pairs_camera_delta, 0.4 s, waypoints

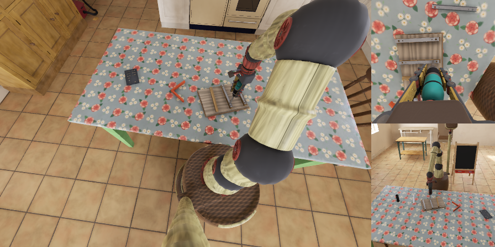R 301 -190 858, 2 40 92, 23 89 -39, 34. Base. Camera 1632, 0 -41 -91

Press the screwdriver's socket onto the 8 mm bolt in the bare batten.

position x=-1 y=+1 z=+1 rotation rx=+0.0 ry=-0.1 rz=+0.1 grip=-34 | base forward=+0 left=+0 turn_left=+0.0
